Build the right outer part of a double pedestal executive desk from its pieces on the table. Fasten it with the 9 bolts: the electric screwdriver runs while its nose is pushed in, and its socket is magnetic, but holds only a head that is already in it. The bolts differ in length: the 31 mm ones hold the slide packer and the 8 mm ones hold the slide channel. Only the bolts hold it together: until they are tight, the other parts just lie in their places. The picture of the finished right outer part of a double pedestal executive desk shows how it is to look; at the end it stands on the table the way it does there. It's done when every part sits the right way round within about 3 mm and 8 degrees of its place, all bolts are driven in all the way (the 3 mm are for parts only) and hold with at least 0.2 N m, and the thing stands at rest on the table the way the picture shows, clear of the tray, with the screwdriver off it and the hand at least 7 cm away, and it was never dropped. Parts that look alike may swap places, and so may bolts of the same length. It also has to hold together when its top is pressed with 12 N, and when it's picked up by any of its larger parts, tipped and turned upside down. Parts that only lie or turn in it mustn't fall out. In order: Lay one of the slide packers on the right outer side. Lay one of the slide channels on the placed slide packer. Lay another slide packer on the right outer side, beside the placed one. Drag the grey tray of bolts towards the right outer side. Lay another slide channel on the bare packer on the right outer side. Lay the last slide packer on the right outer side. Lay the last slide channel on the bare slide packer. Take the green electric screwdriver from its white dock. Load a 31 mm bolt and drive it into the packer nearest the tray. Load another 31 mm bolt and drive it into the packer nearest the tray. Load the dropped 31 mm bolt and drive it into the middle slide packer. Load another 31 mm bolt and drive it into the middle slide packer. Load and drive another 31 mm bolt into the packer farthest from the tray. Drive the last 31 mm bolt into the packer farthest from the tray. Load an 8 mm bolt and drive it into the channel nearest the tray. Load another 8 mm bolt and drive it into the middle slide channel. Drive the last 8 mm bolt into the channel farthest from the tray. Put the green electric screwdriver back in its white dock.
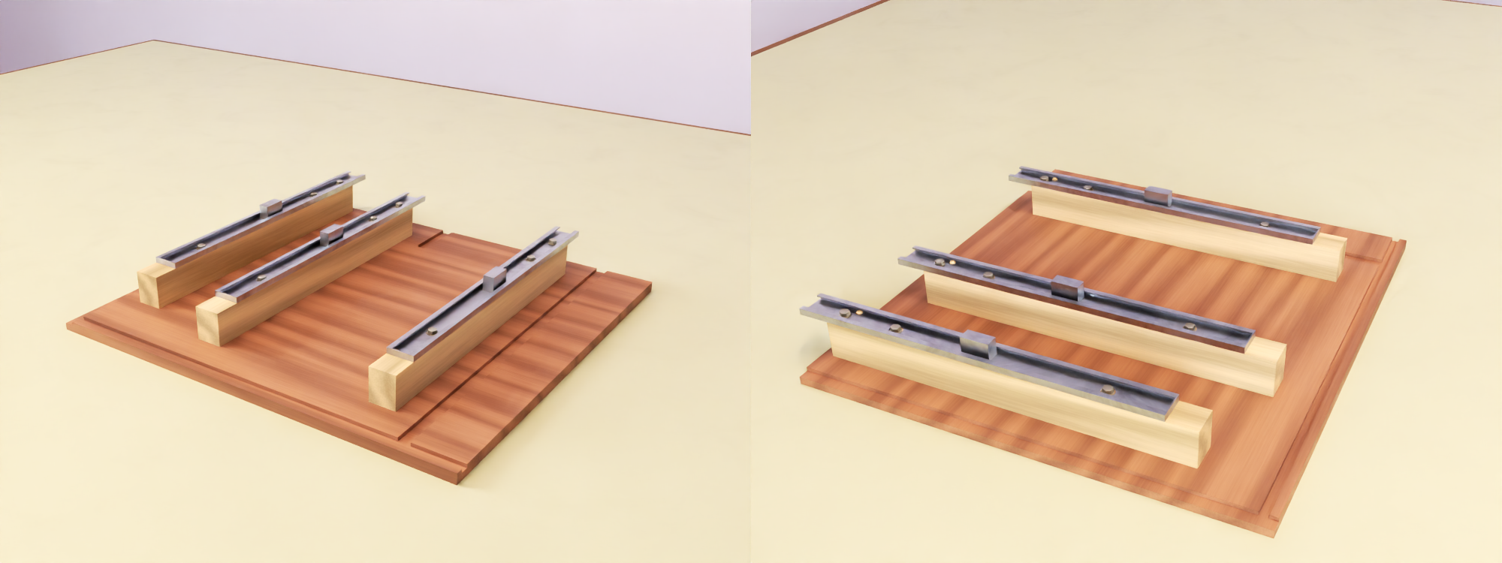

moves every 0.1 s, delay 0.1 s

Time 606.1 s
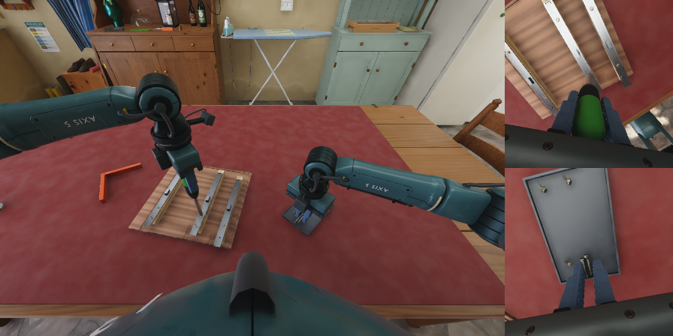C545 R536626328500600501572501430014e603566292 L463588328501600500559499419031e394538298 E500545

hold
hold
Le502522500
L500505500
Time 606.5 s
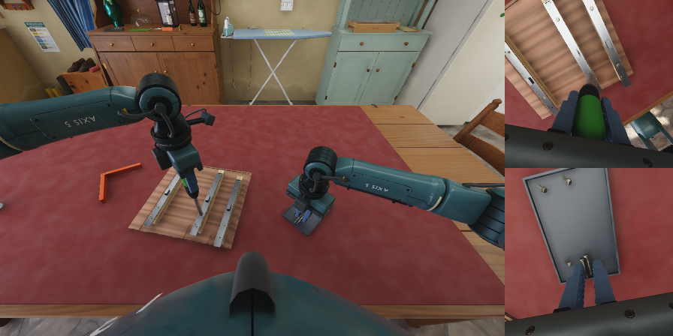C545 R536626328500600501572501430014e603566292 L463588328501600500559499419031e394542298 E500545

hold
hold
hold
L500505500
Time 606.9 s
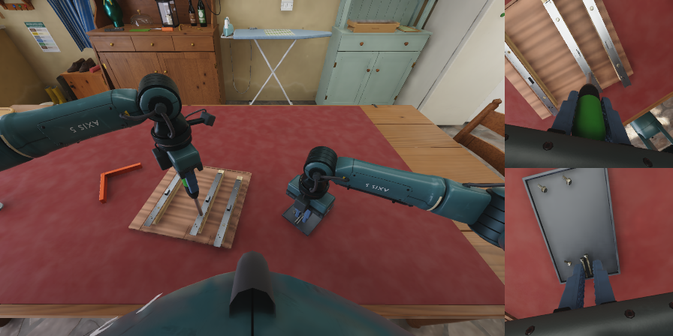C545 R536626328500600501572501430014e603566292 L463588328501600500559499420031e394544298 E500545

hold
L500505500
hold
L500506500
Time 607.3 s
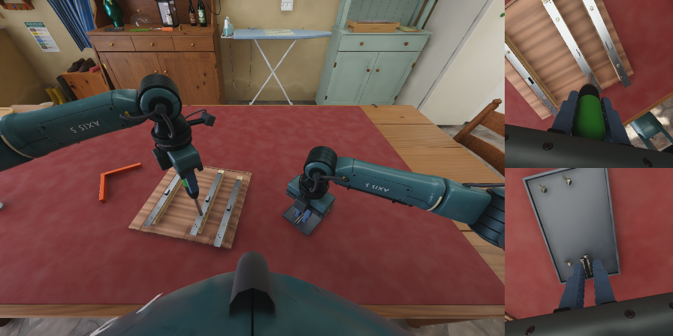C545 R536626328500600501572501430014e603566292 L463588328501600500559499420031e394544298 E500545

hold
hold
hold
hold
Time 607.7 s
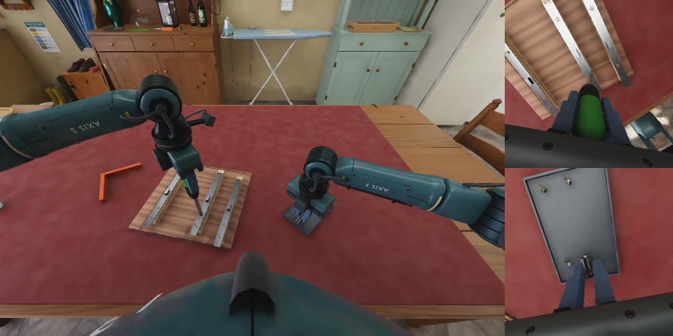C545 R536626328500600501572501430014e603566292 L463588328501600500559499420031e394544298 E500545

hold
hold
hold
hold
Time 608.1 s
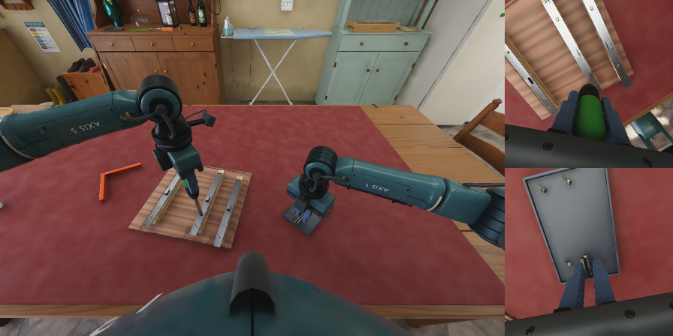C545 R536626328500600501572501430014e603566292 L463589328501600500559499420031e394544298 E500545

L500505500
hold
L500506500
hold
